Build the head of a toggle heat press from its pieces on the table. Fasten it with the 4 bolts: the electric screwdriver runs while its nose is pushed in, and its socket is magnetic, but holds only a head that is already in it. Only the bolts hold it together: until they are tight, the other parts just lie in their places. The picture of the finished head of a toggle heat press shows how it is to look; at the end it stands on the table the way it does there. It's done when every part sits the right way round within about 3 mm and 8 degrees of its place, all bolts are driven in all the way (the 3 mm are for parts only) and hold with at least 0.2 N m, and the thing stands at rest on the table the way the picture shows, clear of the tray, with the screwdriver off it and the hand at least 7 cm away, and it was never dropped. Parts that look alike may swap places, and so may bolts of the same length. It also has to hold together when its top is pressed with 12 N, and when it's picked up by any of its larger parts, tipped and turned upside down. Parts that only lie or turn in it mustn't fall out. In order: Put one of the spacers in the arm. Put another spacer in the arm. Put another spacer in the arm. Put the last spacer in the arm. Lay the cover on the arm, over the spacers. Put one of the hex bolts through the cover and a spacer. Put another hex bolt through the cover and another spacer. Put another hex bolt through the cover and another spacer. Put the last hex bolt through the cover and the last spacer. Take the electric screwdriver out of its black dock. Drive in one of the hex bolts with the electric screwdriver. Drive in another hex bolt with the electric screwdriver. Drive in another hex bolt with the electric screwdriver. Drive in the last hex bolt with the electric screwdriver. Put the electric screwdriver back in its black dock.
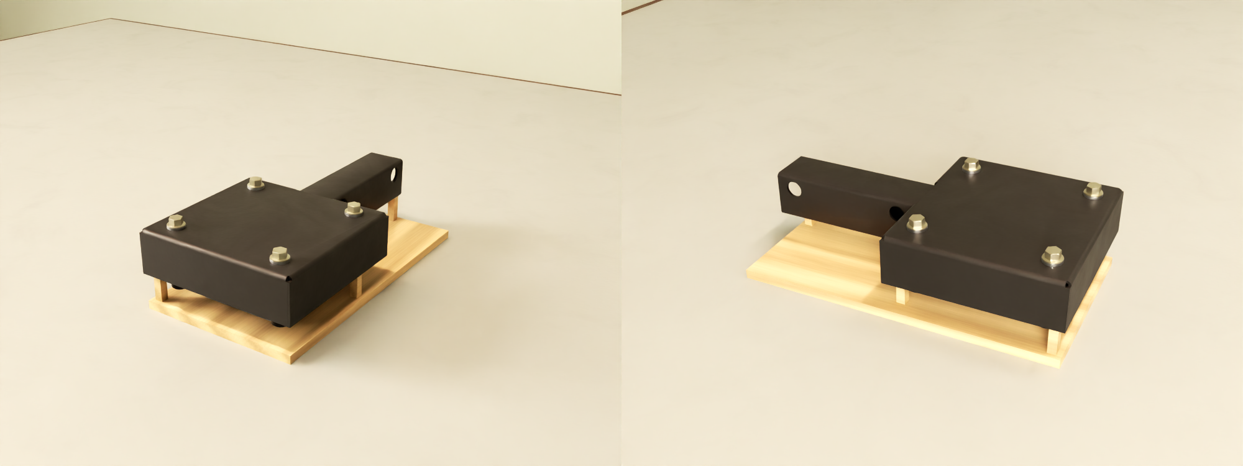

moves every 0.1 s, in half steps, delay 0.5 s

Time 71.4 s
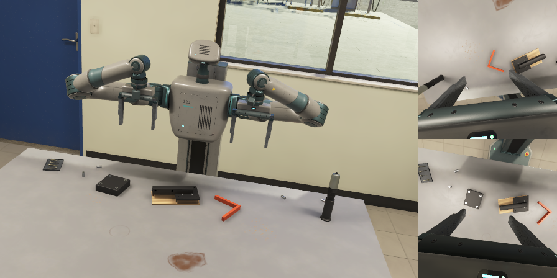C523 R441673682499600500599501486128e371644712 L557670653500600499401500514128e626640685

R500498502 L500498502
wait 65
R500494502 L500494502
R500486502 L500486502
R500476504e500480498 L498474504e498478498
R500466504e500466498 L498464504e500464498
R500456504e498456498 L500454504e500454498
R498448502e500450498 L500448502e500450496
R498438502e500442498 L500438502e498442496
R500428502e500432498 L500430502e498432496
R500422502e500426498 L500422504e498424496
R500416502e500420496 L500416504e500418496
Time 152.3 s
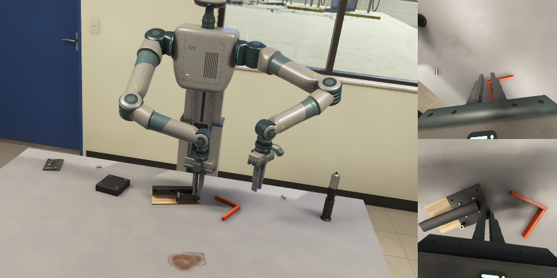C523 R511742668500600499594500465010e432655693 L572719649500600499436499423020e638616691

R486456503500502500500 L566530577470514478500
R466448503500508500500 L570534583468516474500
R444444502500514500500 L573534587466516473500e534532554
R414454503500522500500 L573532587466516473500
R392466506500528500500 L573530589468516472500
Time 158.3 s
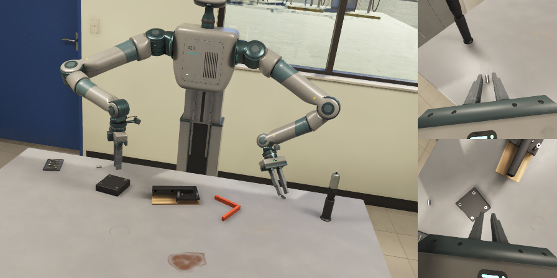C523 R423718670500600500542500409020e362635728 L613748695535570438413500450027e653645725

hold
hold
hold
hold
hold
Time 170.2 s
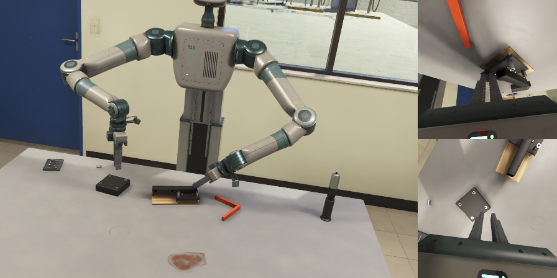C523 R423719670500600500542500409020e362634728 L508742687440571535449499414010e619652691

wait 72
R500498502500500500508 L500500502500500500515
R497500508502500498500 L500500502500500500510
R493504517502500494500
R483510535505502486500 L500494502
R472516554508502477500 L500488502
R462522575512504469500 L506474500498500498500
R457526588513504461500 L512458497498502498500
R453528596515504457500 L529448490492506497500
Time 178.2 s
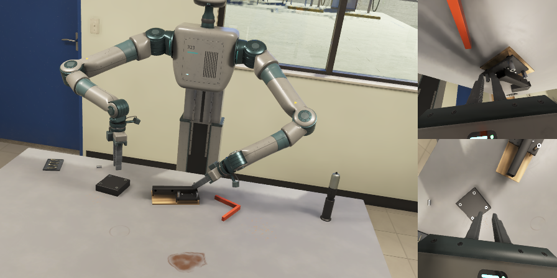C523 R422719671501600501542500409028e361634728 L508742687439571535449499414020e619653691

R451528598517504455500 L550446478485510493500
R449528598517504457500 L577454464477516490500e542434495
R449524596517504457500 L601464452473522486500
R449524596517504457500 L616474447469526482500
R449522596517504457500 L624480444468528480500
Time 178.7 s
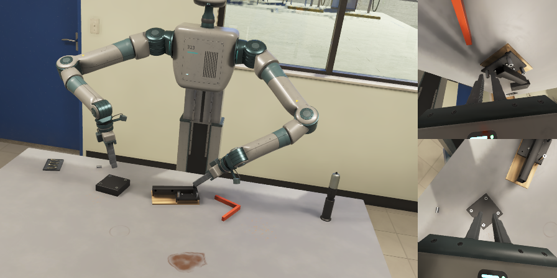C523 R415723685521597508540499408028e353633743 L509737687440572535449499414020e620650690

R449524598517504457500 L626480444468528480500
R449524598519502456500 L628482442470530480500e539446515
R453528592517502459500 L628480442472530478500
R456534584515502463500 L630480440474530476500
R465542569512502471500 L630478438474532476500
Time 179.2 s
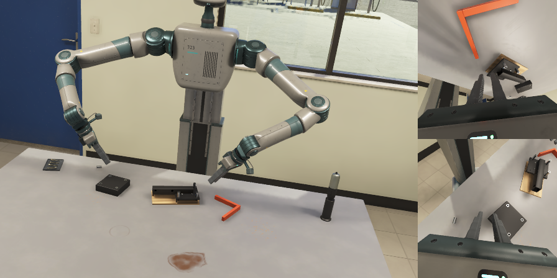C523 R404730706553583519536498407028e346632763 L529729677452583527437489424020e630637691

R474546550510500479500 L630478438476532476500
R486542531 L628478440476532476500e525462516
R495532514504498496500e516530479 L626478440478532474500
R498520506 L620478443480530475500
L608478450482528477500
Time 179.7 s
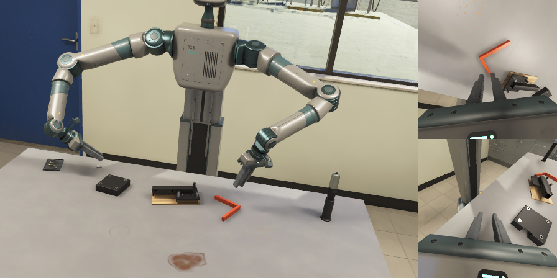C523 R393736726576560526534499406028e346637771 L557725664471594516419485443020e640625695

L583484464487522481500
L558488476491516485500
L533494487
hold
L504498500
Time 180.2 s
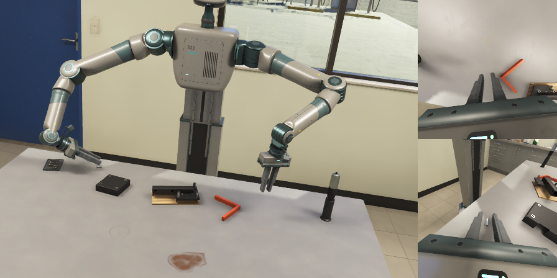C523 R390744731580553529534500406028e350645768 L584720650491600504406493466020e646617700

hold
hold
hold
hold
hold
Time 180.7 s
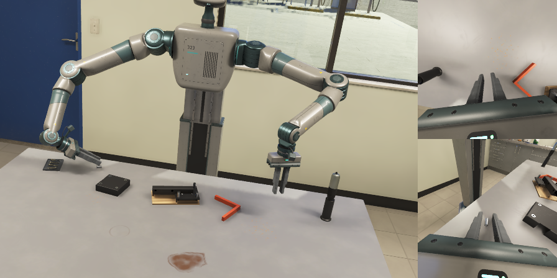C523 R390744731580553529534500406028e350646768 L594719646500600500403500475020e648615702

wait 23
R502500502
R500506502
R500512500500498500500
R500520500
R500524500498496500500
R500522500498496500500
R500516502
R500508502
hold
